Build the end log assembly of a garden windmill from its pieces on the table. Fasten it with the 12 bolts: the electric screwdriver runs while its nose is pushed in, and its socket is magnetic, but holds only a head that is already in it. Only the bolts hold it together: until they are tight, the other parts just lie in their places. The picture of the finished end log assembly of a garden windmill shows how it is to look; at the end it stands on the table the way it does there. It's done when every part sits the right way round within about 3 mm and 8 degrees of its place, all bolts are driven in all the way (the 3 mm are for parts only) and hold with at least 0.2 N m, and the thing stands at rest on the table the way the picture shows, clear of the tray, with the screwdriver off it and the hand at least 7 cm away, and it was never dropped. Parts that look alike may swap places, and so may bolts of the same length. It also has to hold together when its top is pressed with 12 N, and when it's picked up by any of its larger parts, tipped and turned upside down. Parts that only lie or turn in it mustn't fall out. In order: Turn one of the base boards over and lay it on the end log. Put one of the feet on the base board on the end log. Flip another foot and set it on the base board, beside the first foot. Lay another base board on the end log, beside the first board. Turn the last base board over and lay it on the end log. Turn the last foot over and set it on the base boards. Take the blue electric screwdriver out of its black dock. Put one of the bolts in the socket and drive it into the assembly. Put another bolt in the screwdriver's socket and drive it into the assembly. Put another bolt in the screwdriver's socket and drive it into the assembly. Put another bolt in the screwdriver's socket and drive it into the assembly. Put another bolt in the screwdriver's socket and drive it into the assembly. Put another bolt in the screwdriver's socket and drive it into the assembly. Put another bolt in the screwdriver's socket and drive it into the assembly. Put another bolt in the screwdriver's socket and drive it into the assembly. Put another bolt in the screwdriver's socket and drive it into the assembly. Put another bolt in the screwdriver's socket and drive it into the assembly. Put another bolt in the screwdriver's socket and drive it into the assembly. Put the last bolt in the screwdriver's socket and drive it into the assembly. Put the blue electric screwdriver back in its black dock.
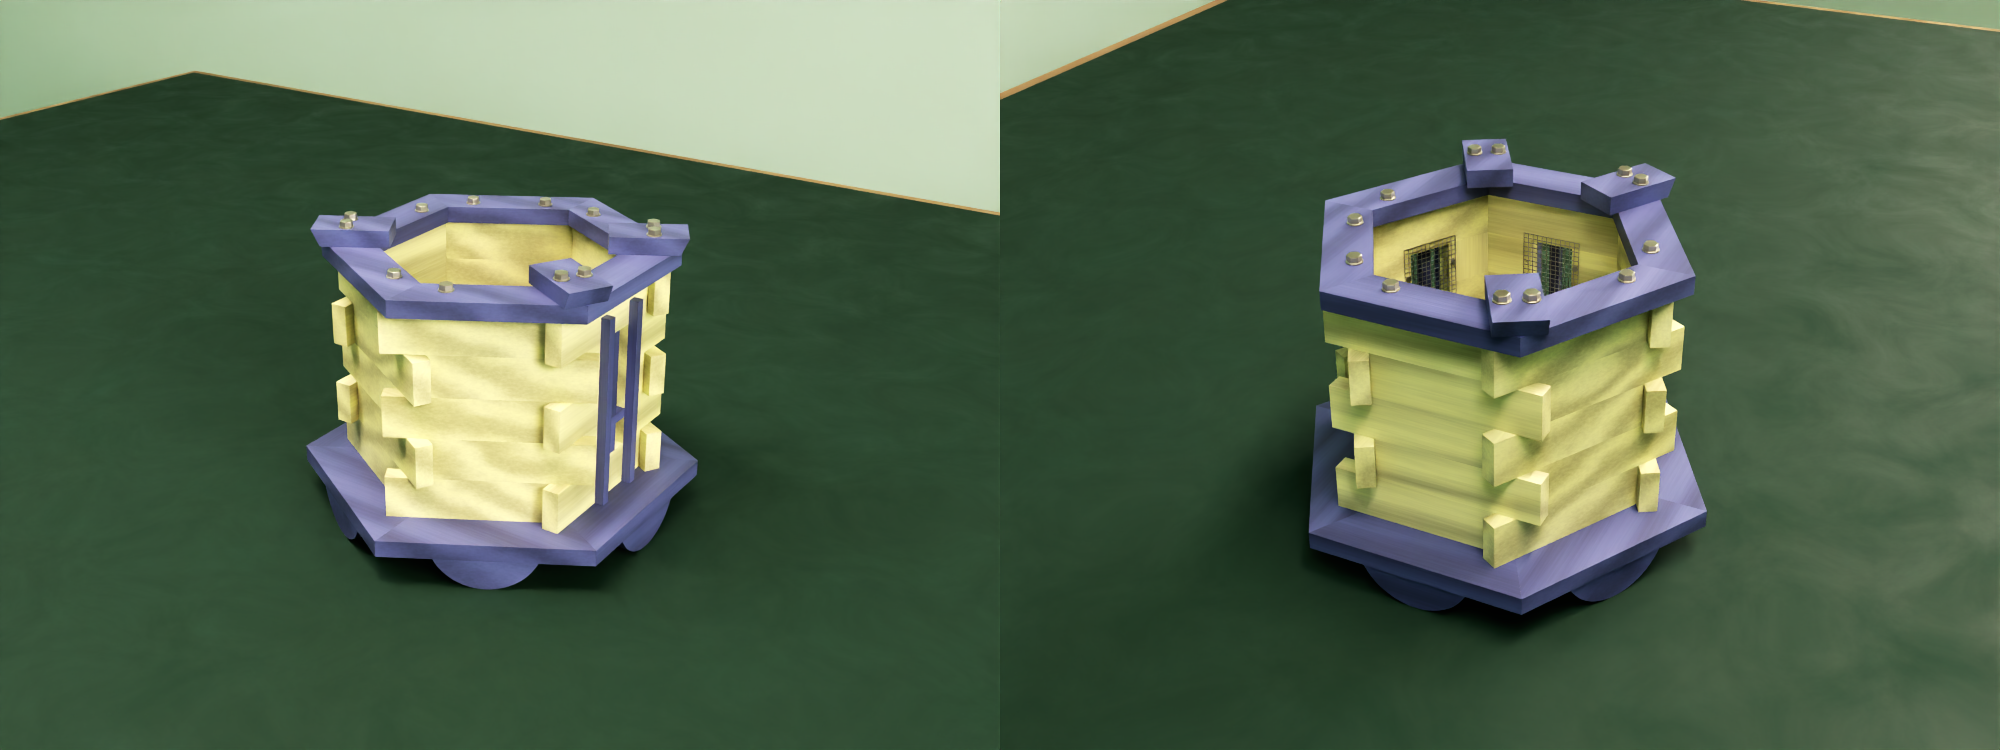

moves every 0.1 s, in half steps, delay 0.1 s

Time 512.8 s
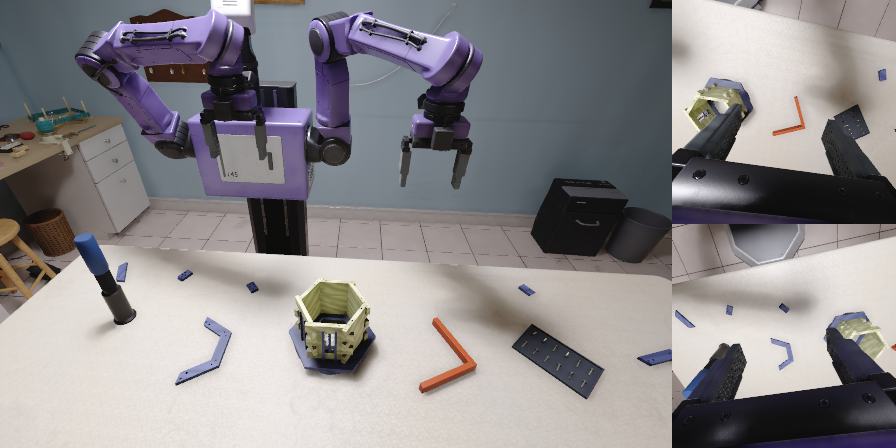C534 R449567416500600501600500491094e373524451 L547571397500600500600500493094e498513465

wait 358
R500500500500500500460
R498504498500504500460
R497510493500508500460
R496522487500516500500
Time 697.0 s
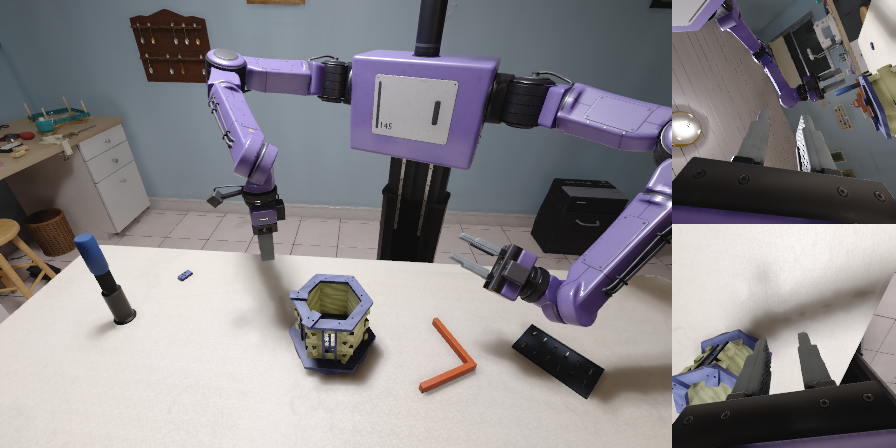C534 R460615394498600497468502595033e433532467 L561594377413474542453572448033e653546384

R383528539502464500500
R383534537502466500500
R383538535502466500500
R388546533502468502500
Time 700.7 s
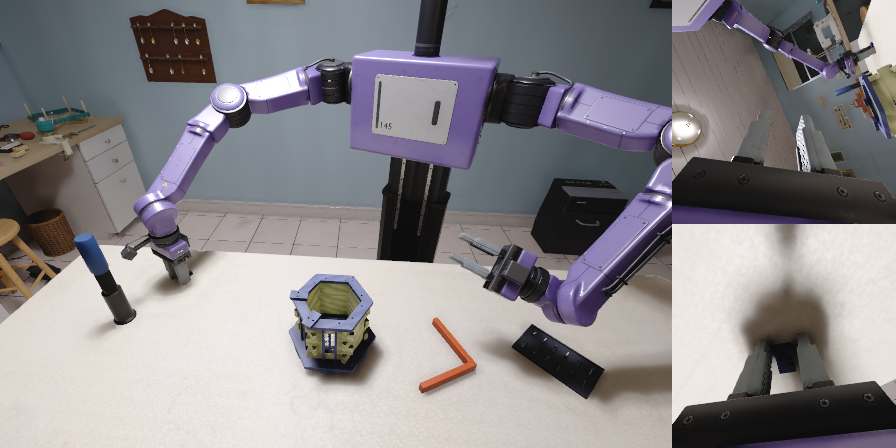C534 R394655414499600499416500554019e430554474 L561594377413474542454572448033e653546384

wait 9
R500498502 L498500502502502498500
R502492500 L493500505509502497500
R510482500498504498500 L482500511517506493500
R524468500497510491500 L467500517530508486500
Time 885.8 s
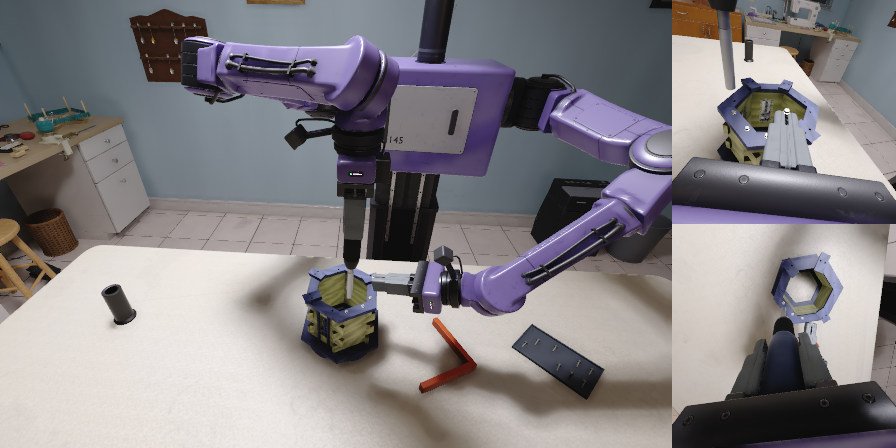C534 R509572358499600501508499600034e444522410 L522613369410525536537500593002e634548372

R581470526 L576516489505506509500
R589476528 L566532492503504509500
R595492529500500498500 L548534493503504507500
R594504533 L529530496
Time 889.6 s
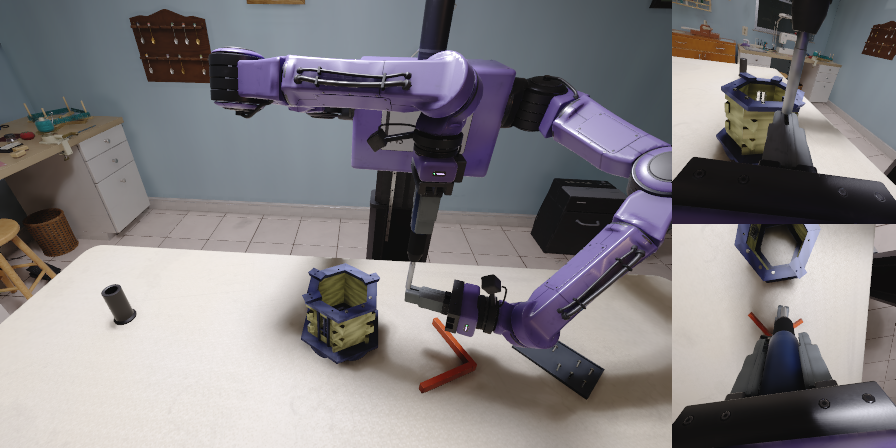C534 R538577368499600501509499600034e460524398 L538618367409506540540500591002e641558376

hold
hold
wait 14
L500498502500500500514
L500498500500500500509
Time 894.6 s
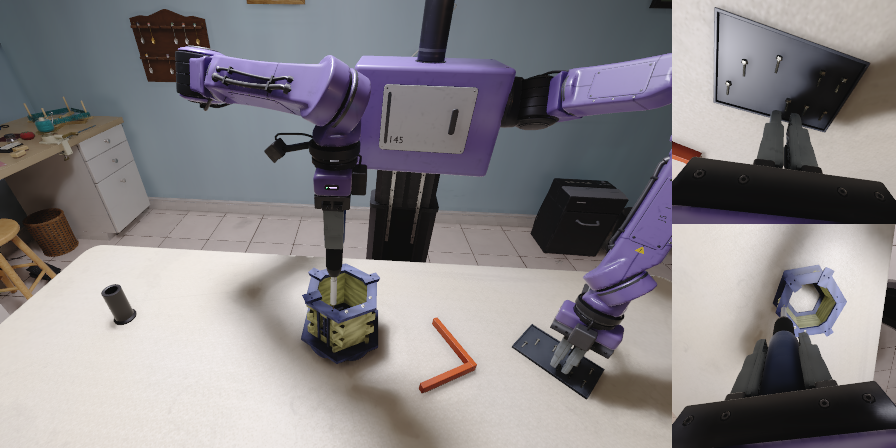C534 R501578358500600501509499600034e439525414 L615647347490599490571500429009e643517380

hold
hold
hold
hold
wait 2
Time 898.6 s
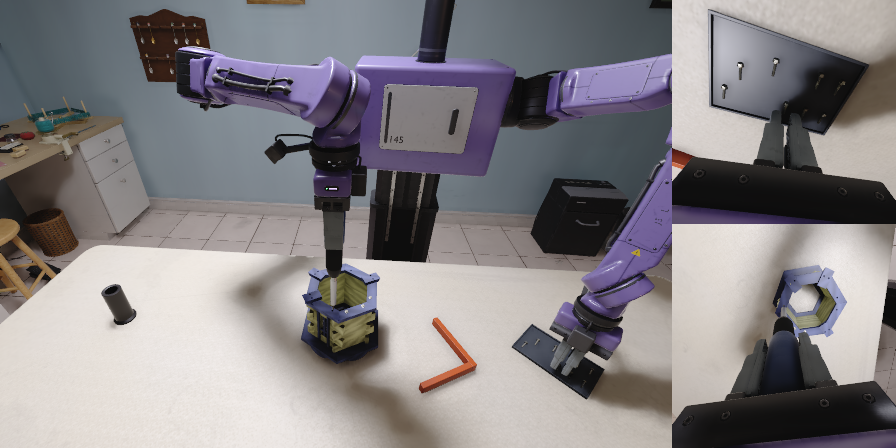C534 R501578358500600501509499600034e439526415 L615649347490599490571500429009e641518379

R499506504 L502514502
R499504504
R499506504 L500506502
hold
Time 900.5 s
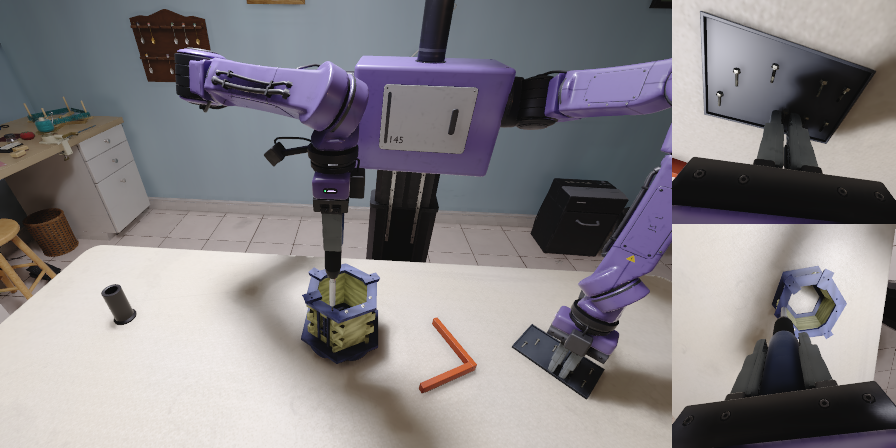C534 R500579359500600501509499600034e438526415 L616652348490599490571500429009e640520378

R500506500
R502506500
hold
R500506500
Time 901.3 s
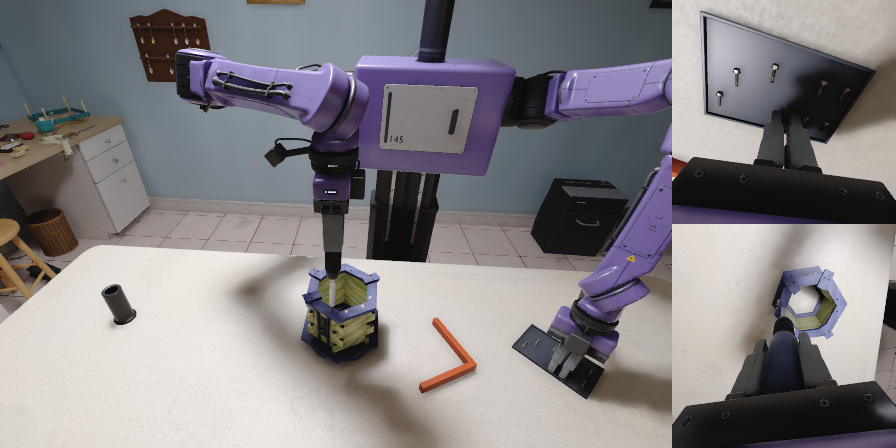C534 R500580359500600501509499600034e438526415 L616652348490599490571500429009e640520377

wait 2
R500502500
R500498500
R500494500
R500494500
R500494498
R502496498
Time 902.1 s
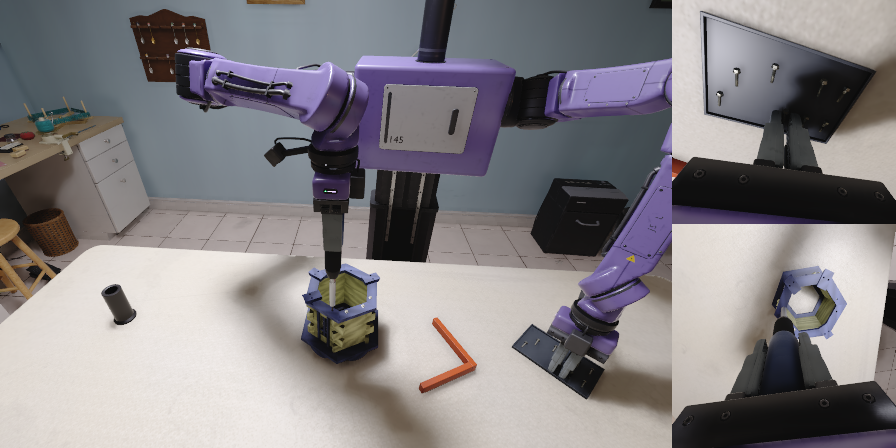C534 R500580359500600501509499600034e438526415 L616652348490599490571500429009e640520378

R502500498
R502504500
R500504500
R500504500
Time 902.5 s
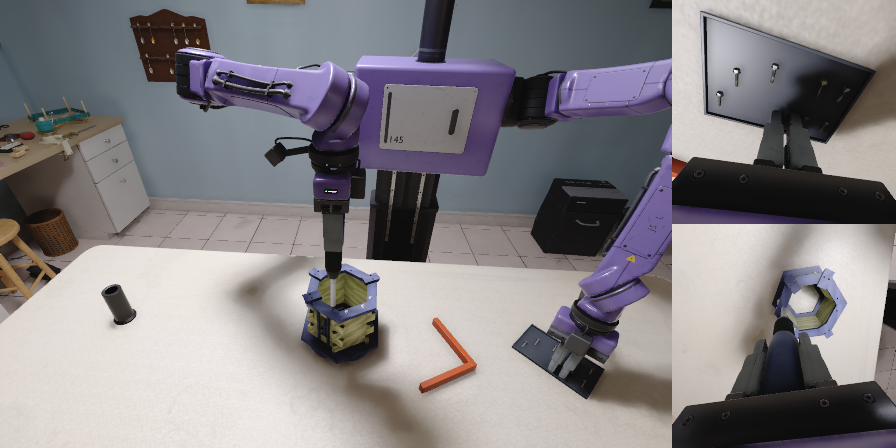C534 R501580359500600501508499600034e438526415 L616652348490599490571500429009e640520378

hold
hold
hold
R502498500
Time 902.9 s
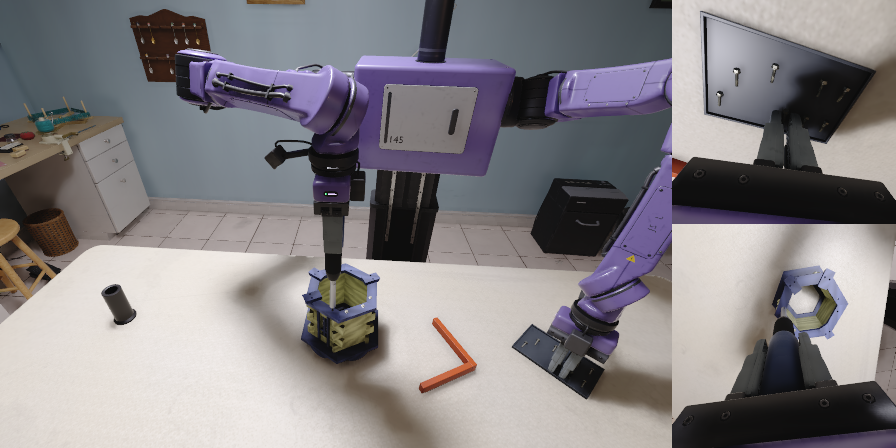C534 R500580359500600501509499600034e438527415 L616652348490599490571500429009e640520378

hold
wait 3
R500498500 L500502500500500500497
R500500500
R500504500 L500502500
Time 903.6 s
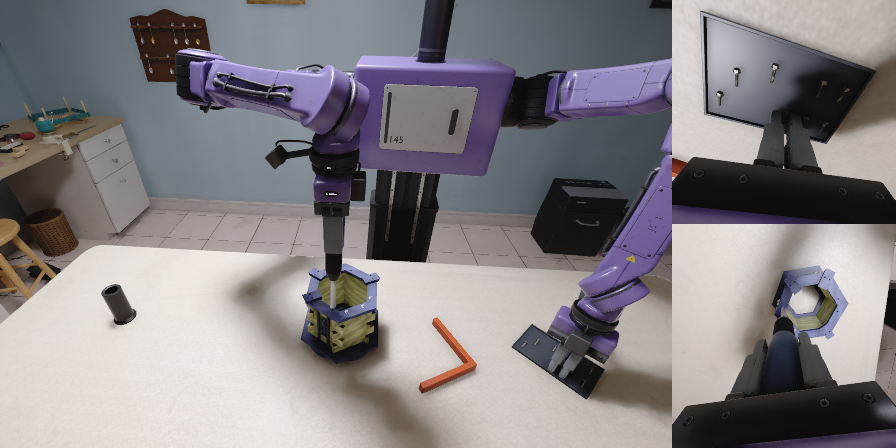C534 R501580359500600501509499600034e438527415 L615652348490599490571500429008e640520378

R500506500 L500502500500500500497
R500508500
R500510500
R500510500 L500502500500500500505
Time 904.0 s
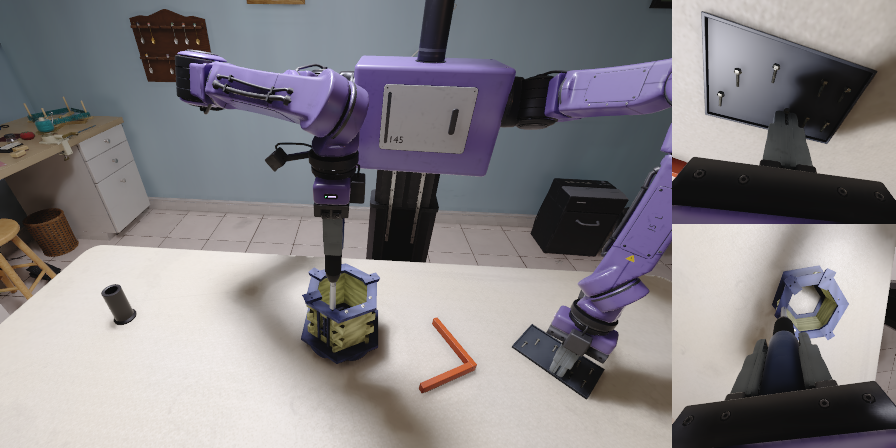C534 R500582359500600501509499600034e438527415 L615652348490599490571500429002e640520378

R500510500
L500500498
R500508500 L500498498
L500490498
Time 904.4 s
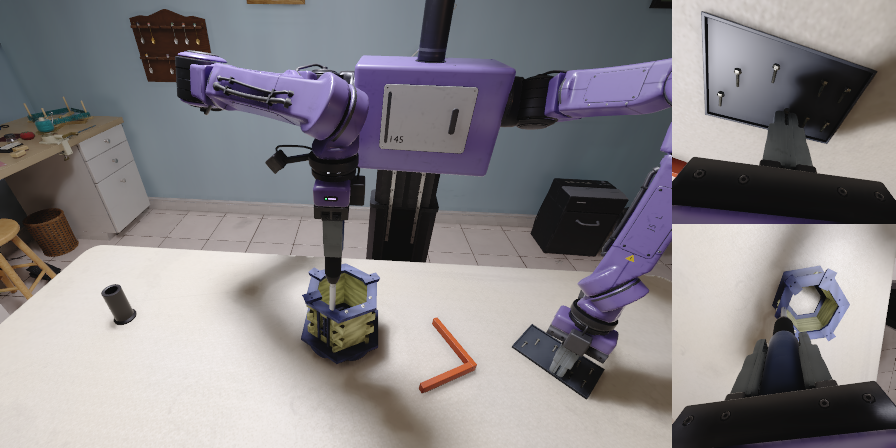C534 R500582359500600500509500600034e438527415 L615652348490599490571500429002e639520377

R502506500 L500480500
L500474500
L500476502
R500506500 L500482498
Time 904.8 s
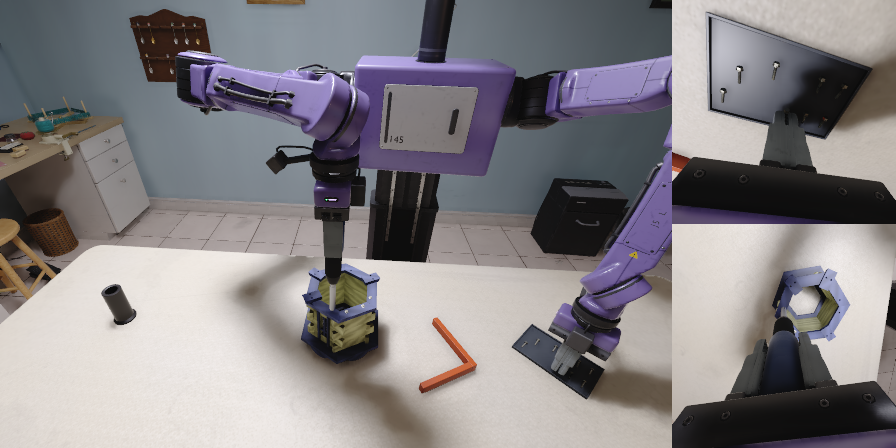C534 R501583359499600501509500600034e438527414 L615649348490599490571500429002e640518379

hold
hold
hold
R500506500
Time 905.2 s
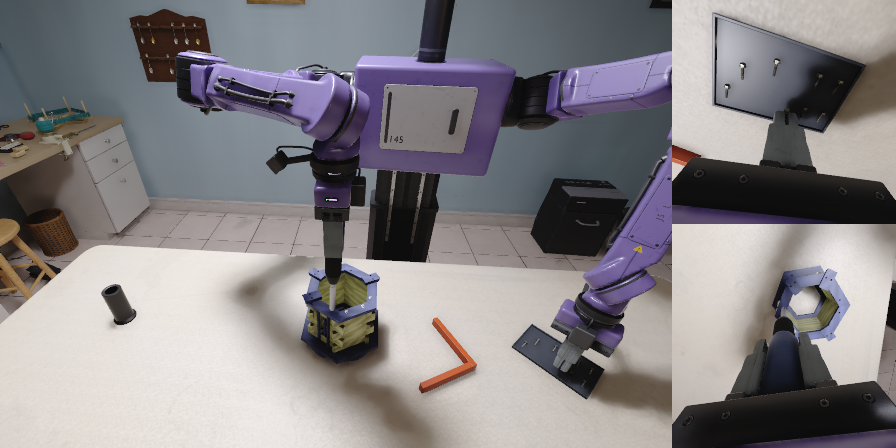C534 R501583359499600501509500600034e438527414 L615647348490599490571500429002e642517380

hold
hold
L500500500
hold
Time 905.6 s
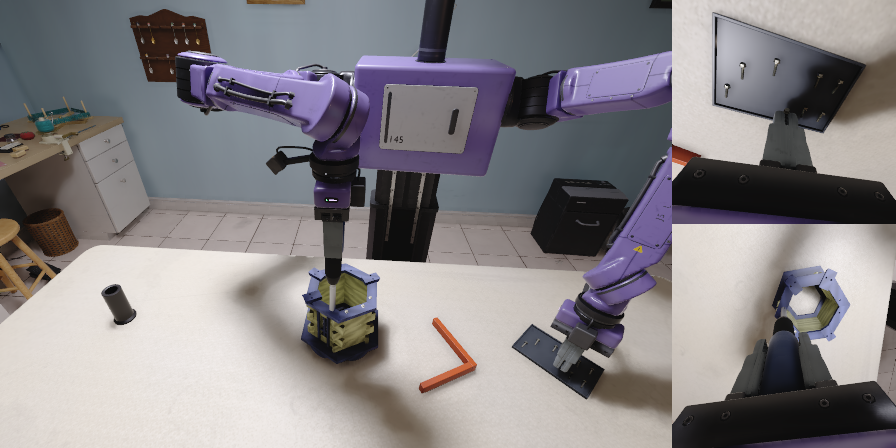C534 R501583359499600501509499600034e438528414 L615647348490599490571500429002e642517380

L498498500
L488490502502496500500
L473478502508490503500
L449460504513482508500
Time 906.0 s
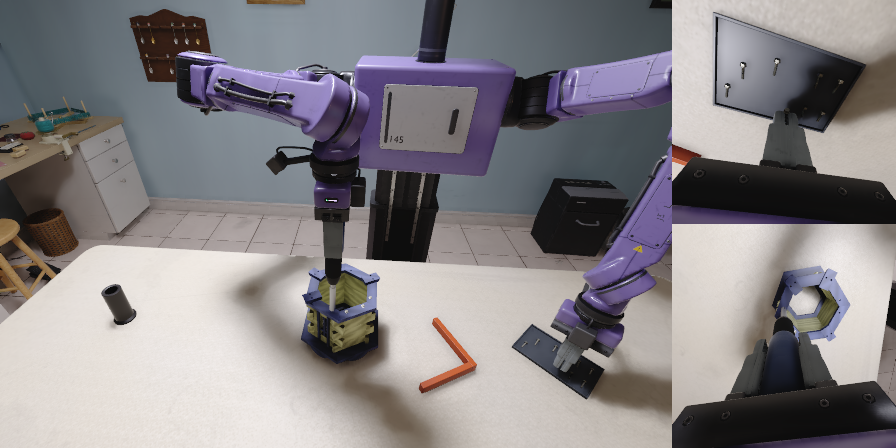C534 R501583359499600501509499600034e438528414 L615647348490599490571500430002e641517380

L424442505521472511500
R500504498 L406430508526466514500e516488515
L397426511530462515500
R498504500 L390426516534460515500
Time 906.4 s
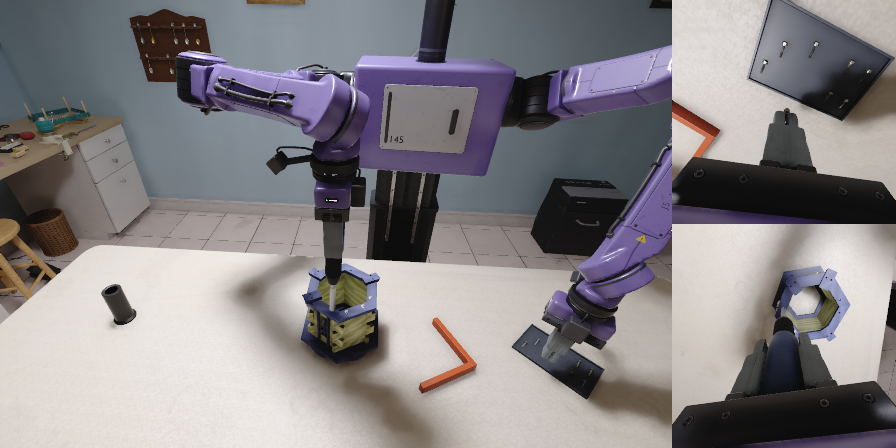C534 R501583359499600501509499600034e438528414 L605639348486599498580510440002e643514382

L386428519536460514500
L382434520537458512500
L379440522539458512500
L378446520539458510500e459506480
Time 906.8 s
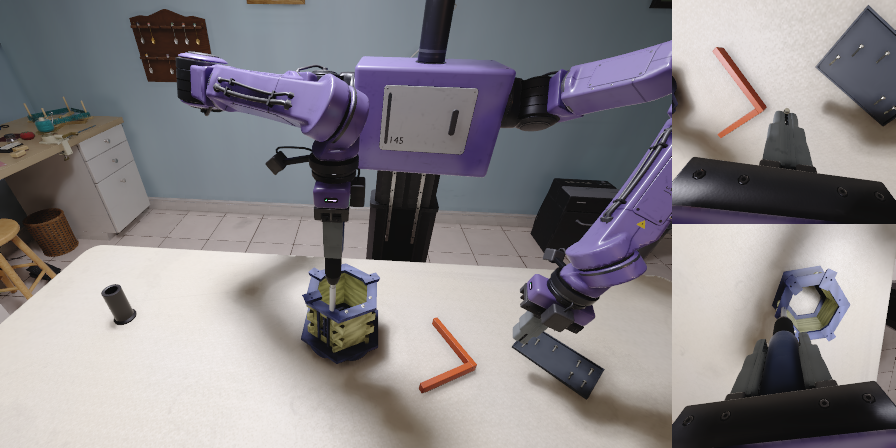C534 R500583359500600501509499600034e438528415 L587627351478597512590525463002e641512382

L376450518541458508500
L374454515544456505500
R500506500 L372458515546456503500
L368462514548456501500
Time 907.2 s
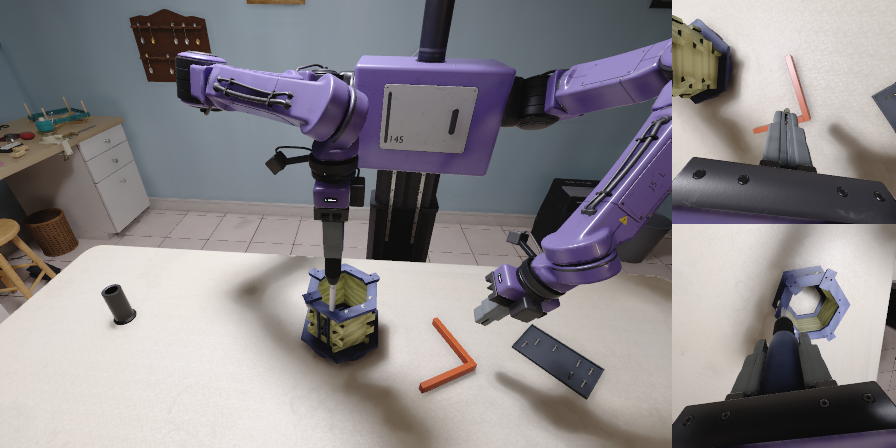C534 R500583359500600501509499600034e438528414 L567618353469591527594534493002e632513378

R500506500 L369466512551458500500e431542475
R502506500 L366472516551460498500
L366478518551462496500
L367486522552464494500
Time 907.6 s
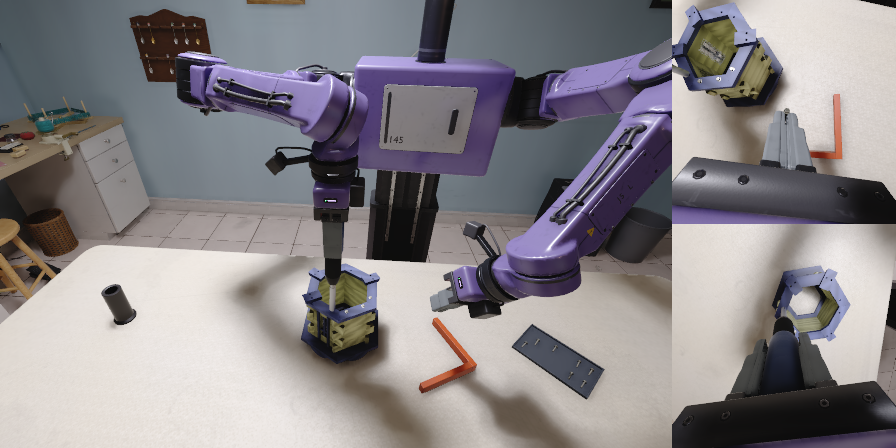C534 R500583359500600501509499600034e438528414 L545612355461581543592531525002e620519374

L369492521552464494500
L378500520550468491500
L388506515546470491500
L409514510538478492500
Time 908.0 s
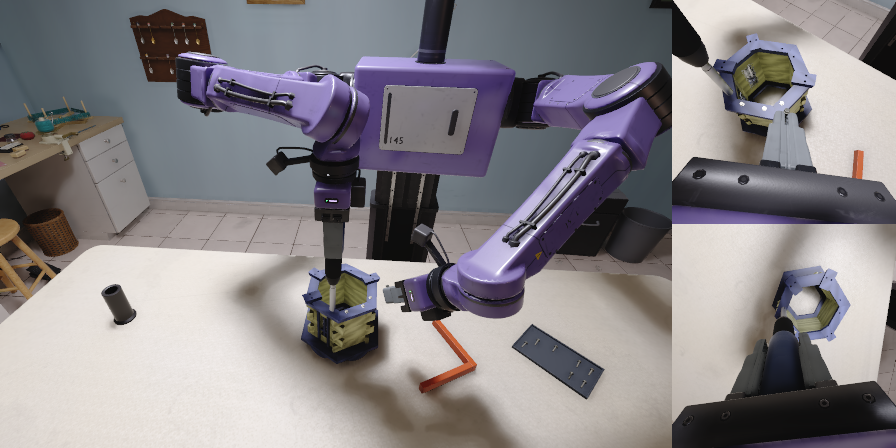C534 R501583359499600501509499600034e438528414 L524610358454568557585516550002e605529372

L430520506529482494500
L457528502519488497500
L478532501510492498500
R500506500 L490532498
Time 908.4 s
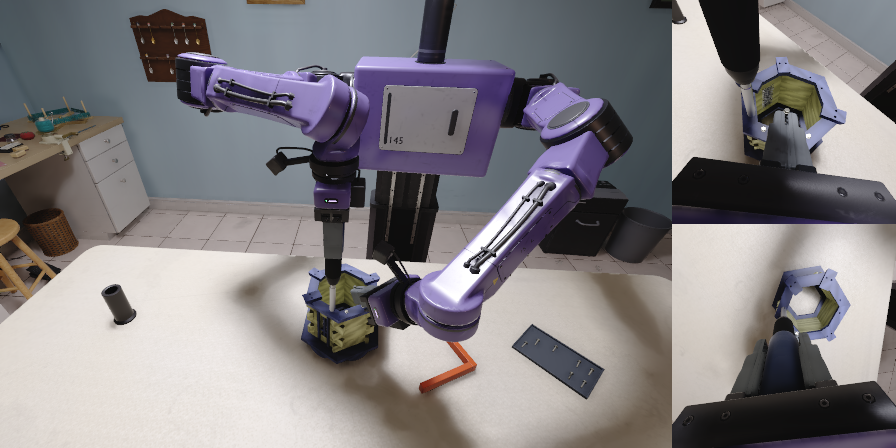C534 R500583359499600501509499600034e438528414 L511613360450558564579501561002e595540372

L496526497
L498518498
L500510498
R500508500
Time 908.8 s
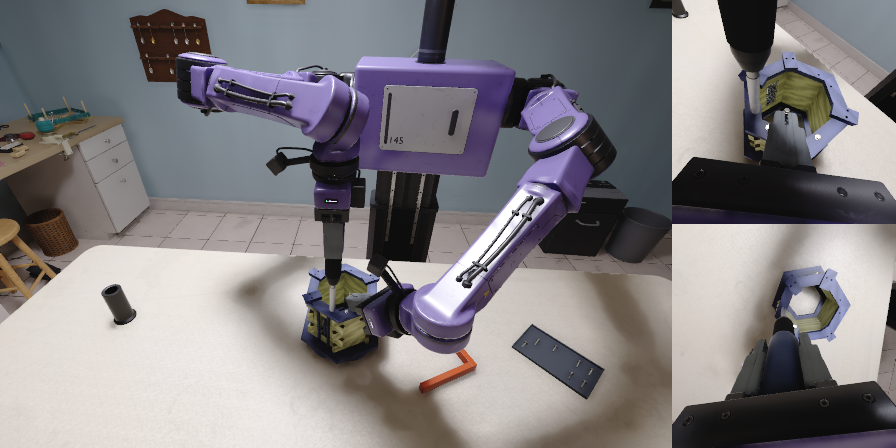C534 R500583359499600501509499600034e438528414 L509617360449557564578500562002e592545373

hold
R500510500
hold
R500510500
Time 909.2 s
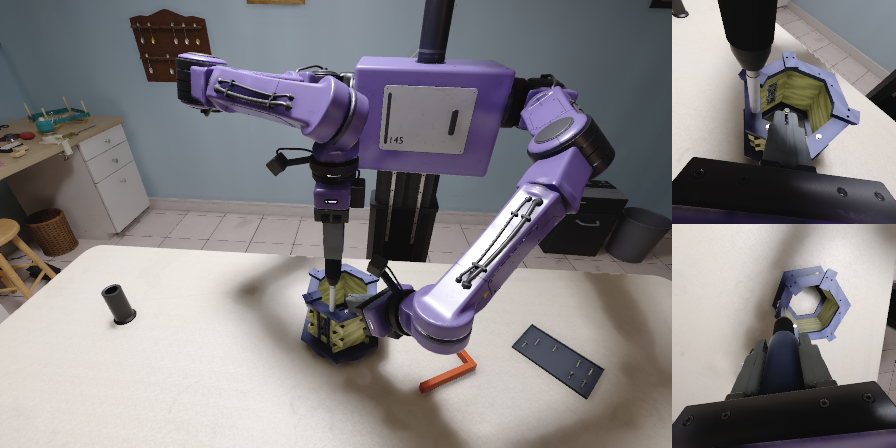C534 R500583359499600500509500600034e438528414 L509618360449557564578500562002e592545373

R500512500
hold
hold
R500510500
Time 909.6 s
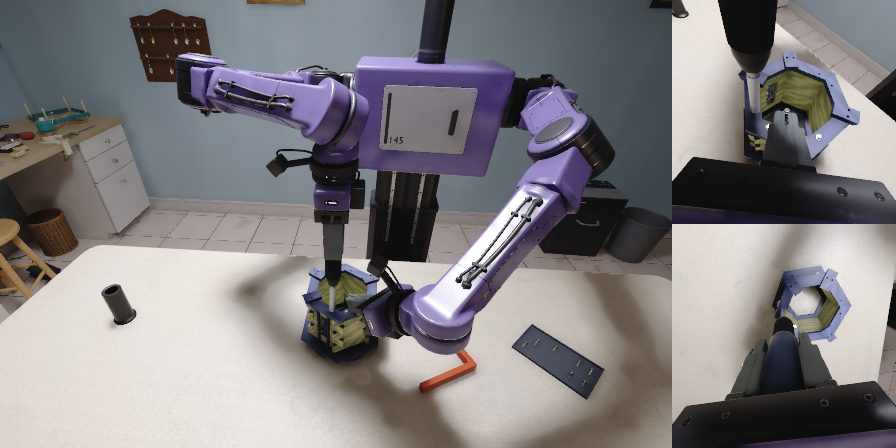C534 R500584359500600500509500600034e438528414 L509618360449557564578500562002e592545373

hold
hold
hold
hold
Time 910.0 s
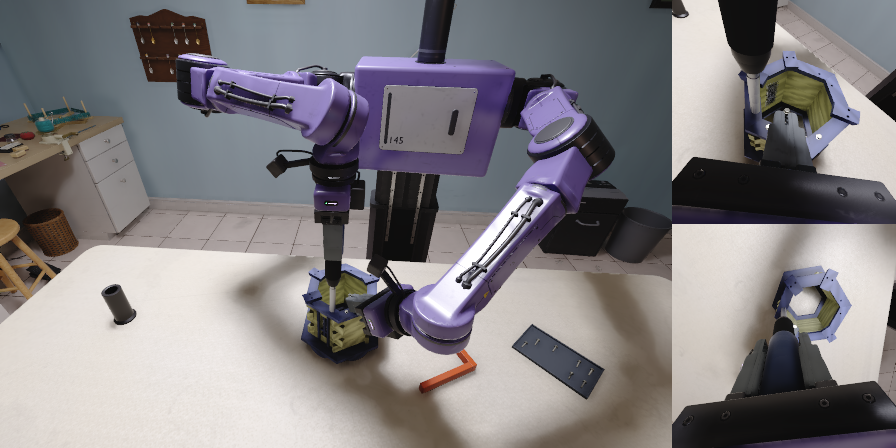C534 R500584359499600500509500600034e438529414 L509618360449557564578500562002e592545373

hold
hold
hold
hold
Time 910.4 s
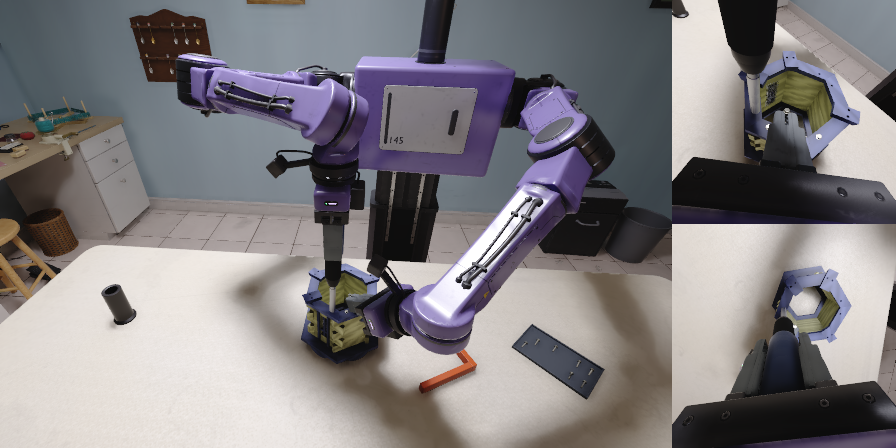C534 R500584359499600500508500600034e438529414 L509618360449557564578500562002e592545373

hold
hold
hold
hold
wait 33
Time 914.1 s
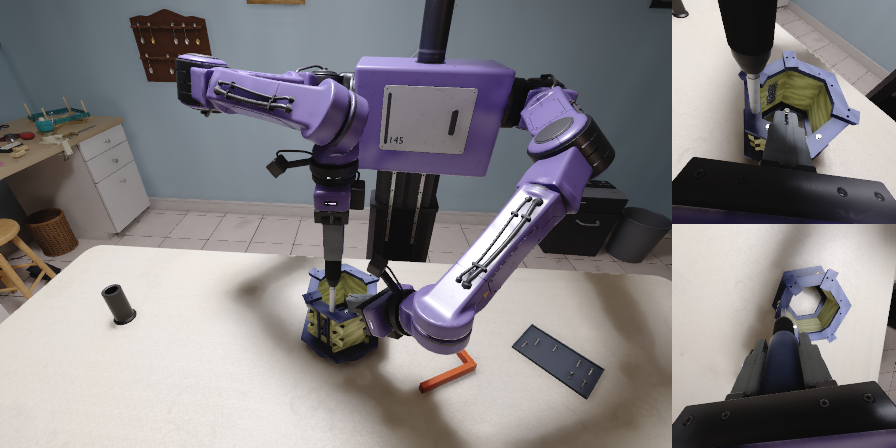C534 R500584359500600500509500600034e438529414 L509618360449557564578500562002e592545373

hold
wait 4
R500506500
R500502500
R502490498
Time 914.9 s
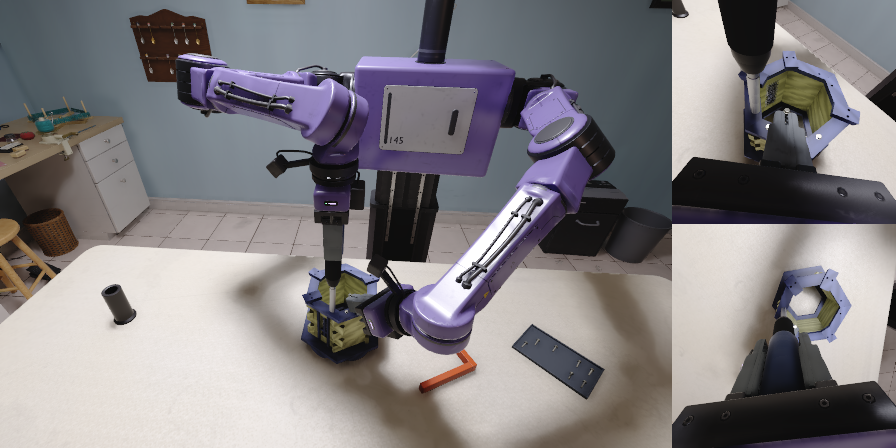C534 R500584359500600500509500600034e438529414 L509618360449557564578500562002e592545373

R502474498
R504458499
R502444500 L502498498
R502446502 L504488499500500500500
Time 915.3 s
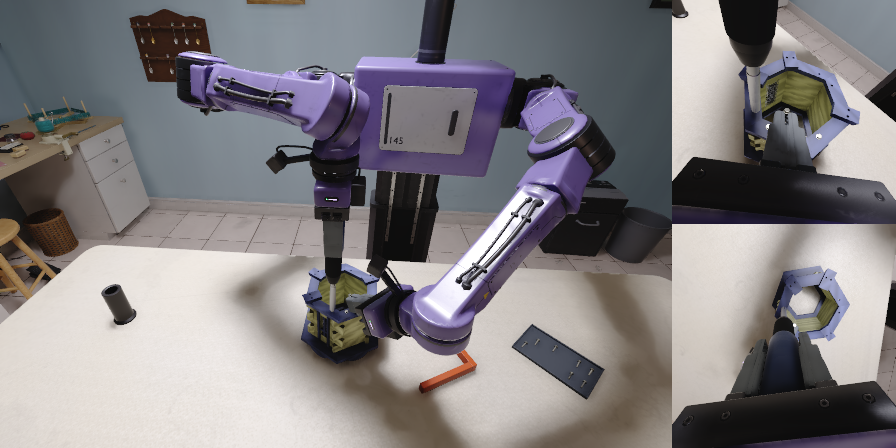C534 R501581358500600501508499600034e439527414 L509618360449557564578500562002e593545373

R500456500 L511472496504498503500
R506468499 L524460487511492510500
R519472497 L546456479517486519500
R539472494 L567470472526480528500
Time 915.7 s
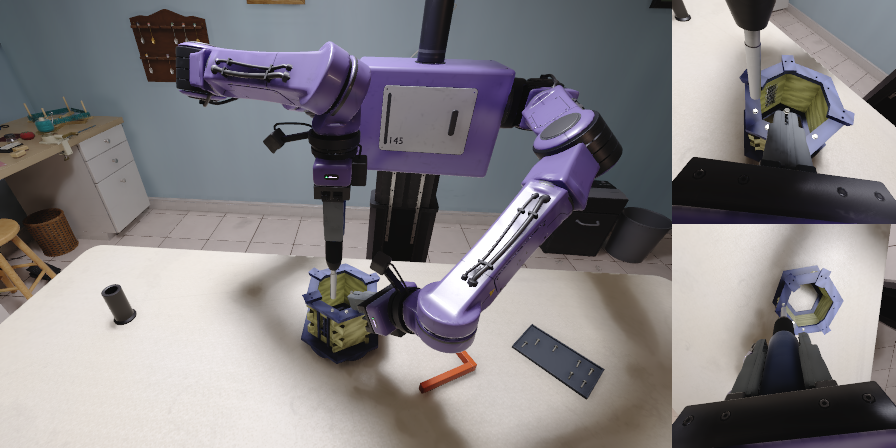C534 R501574358500600501509499600034e439524415 L511614359447555565577500563002e595543372

R562468491 L581492470533476533500
R579468486 L583516470535476534500
R590474483 L575534473532478531500
R592486482 L556538478525484524500
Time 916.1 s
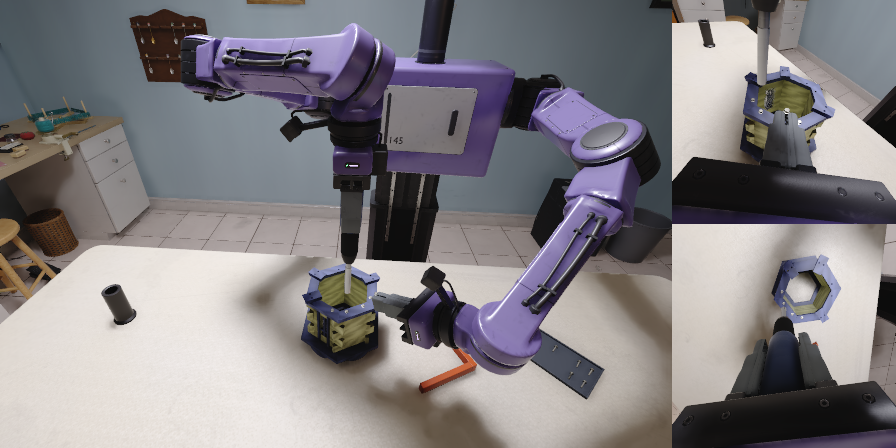C534 R509569357500600501509499600034e445521410 L522612354432535564569501573002e610547370

R592502482 L537534485516490517500
R583514484 L520522491509494509500
R573522487
R558522493 L504504499
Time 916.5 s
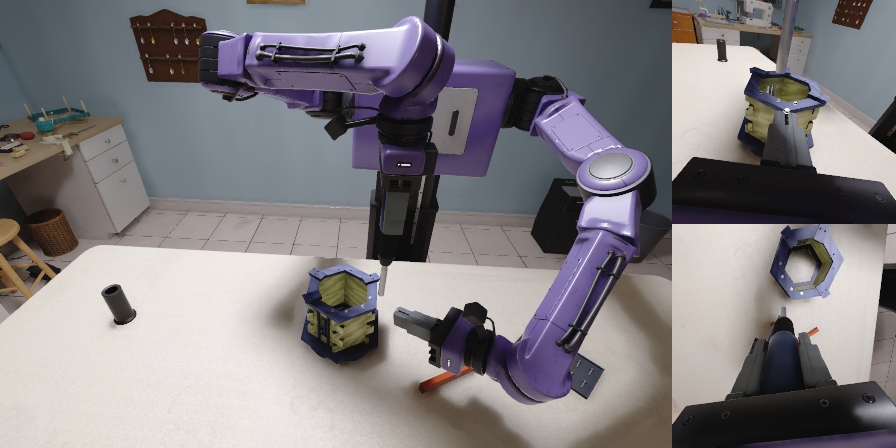C534 R524568354499600501509499600034e456519402 L530617351424519562563500578002e615558371

R539518496
R522512499
R510504500 L500500502
hold
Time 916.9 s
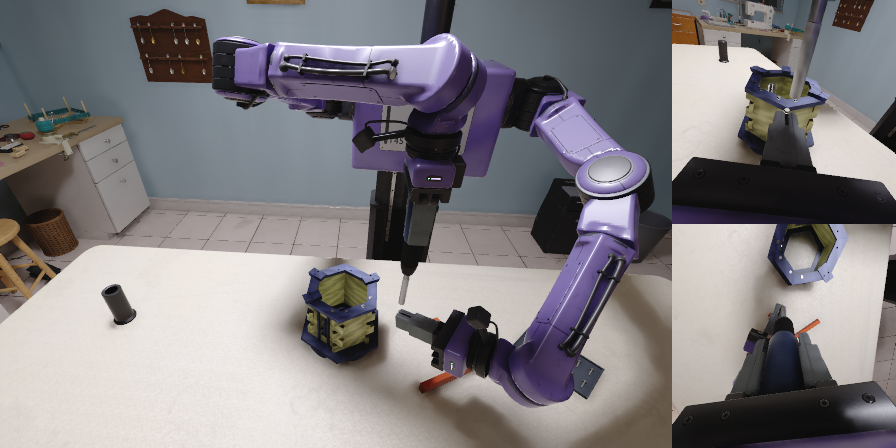C534 R532572353500600501509499600034e461521398 L531618351423518561562500578002e615559371

hold
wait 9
R498500500
R496504499
R492510497
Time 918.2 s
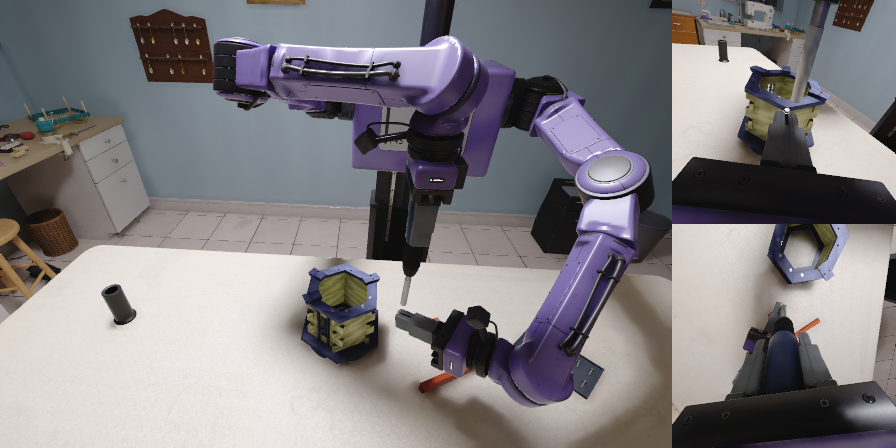C534 R532572353500600501509499600034e462521398 L531618351423518561562500578002e615559371

R492516497
R492518497
R496518499
R498516500
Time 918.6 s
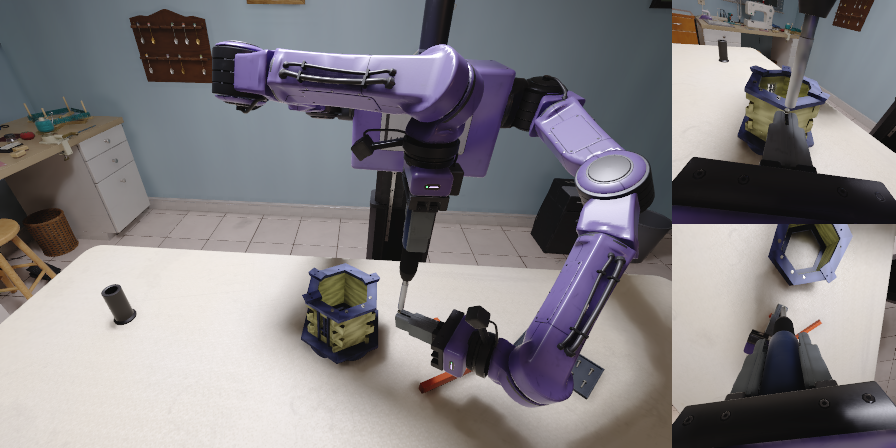C534 R531575352500600501509499600034e461523398 L531618351423518561562500578002e615559371

R500514500
R500514500 L500496502502500502500
R500514500 L498494502505500507500
R500514500 L495494503510500514500
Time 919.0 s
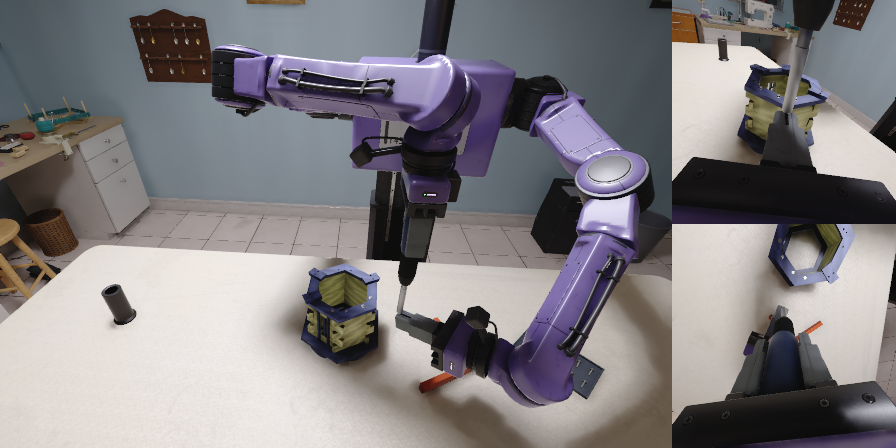C534 R531577352500600501508499600034e461524398 L531619351423519561562500578002e615559371

R500510500 L495494503513500518500
R500506500 L497494504513500518505
R502500502 L499494504510500514500
R502498502 L500494502507500509505
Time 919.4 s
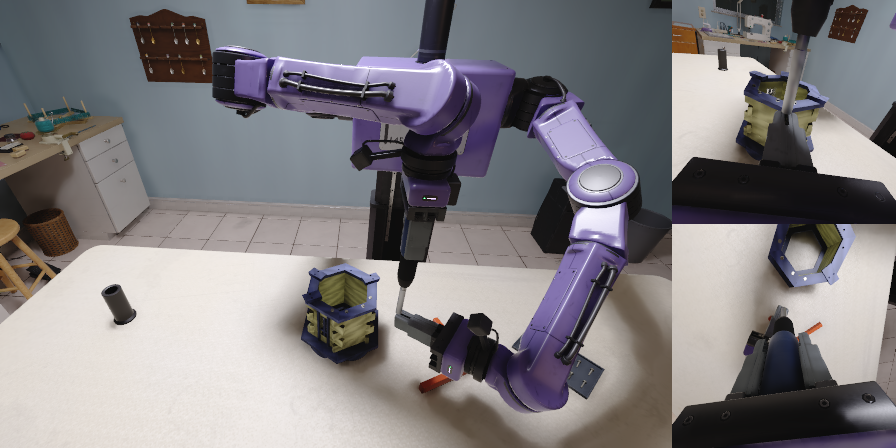C534 R531578352499600502508498600034e461524397 L531619351422510562563500578003e614564372

R502498502
R502500502
L500496500500500500500
hold
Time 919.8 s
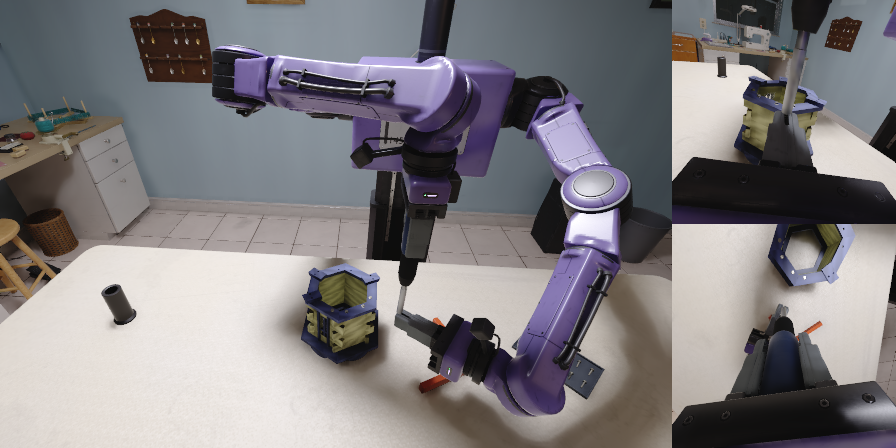C534 R531577352500600501508499600034e461524398 L531618351422505563563500578002e613566373

hold
hold
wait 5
L498498502500500500514
R500502502 L498498502500500500509
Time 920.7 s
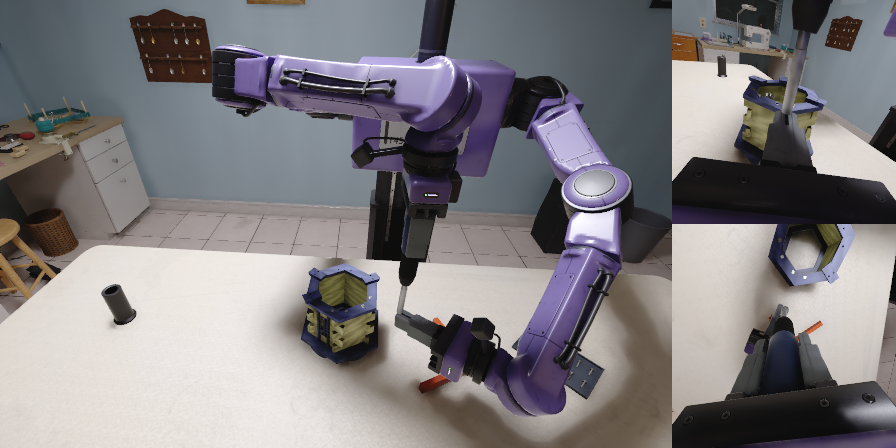C534 R531577352500600501508499600034e461524398 L531618351422506563563500578002e613566373

R498500502
R498492502
R500484502 L504500499
R499476504 L511500494
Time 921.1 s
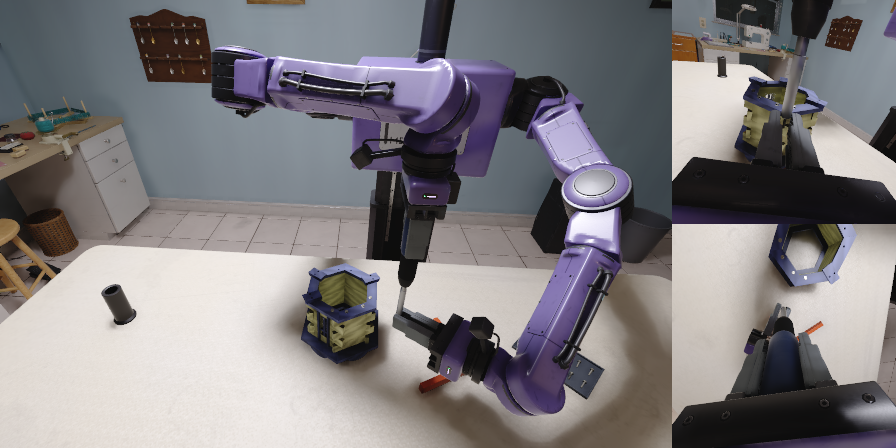C534 R531577352500600500508500600034e461524398 L530618351422506563563500578011e613565373

R497466508 L520500487498500502500
R485458520 L538506479488500500500
R472456538 L558512478476500500500
R454460560 L578524481454502499500
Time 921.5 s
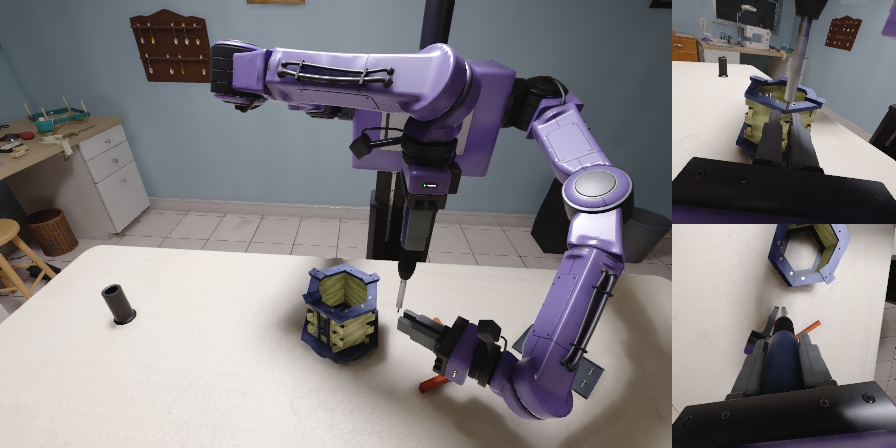C534 R531573353500600501509499600034e460522399 L533618349422506563563502578011e614566373

R444468578 L591532490436504498500
R436480591 L598540493421510498500
R432492599 L604542494415514497500e591426502
R430508603 L606542494412520495500
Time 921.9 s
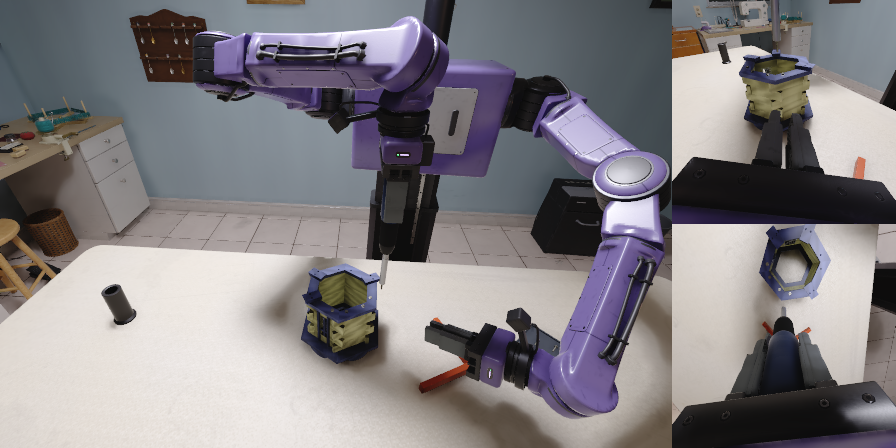C534 R522568364500600500509500600034e450520406 L547622347423526558564525573011e625557371

R432520601 L608540492412524493503
R438530592 L610538493414530491500
R446536579 L612540493417534489496
R457538558 L612540493419540486500e565446528
